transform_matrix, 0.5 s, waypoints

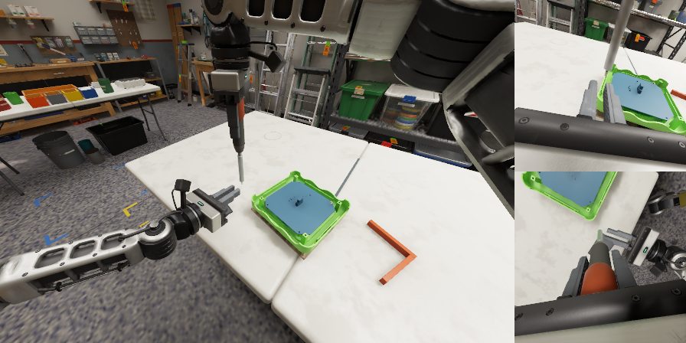R 499 -1 310, 0 0 -100, -97 24 0, 35. L 479 23 131, 71 -70 -13, -70 -71 0, 11. Base. Head -6 38. Camera 126 -8 475, 78 -8 -62, -10 -99 0
right matrix: -0.241 -0.971 -0.002 0.499 -0.971 0.241 0.000 -0.001 0.000 0.002 -1.000 0.310; gripper: 0.035
left matrix: 0.099 -0.702 0.705 0.479 -0.091 -0.712 -0.696 0.023 0.991 0.005 -0.134 0.131; gripper: 0.011
base: 0.000 0.000 0.000
head: -0.104 0.664

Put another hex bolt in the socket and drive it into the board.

right matrix: -0.022 -1.000 0.003 0.494 -1.000 0.022 -0.008 -0.076 0.007 -0.003 -1.000 0.259; gripper: 0.000
left matrix: 0.540 -0.490 0.685 0.487 -0.011 -0.818 -0.576 0.047 0.842 0.303 -0.447 0.119
head: -0.105 0.664
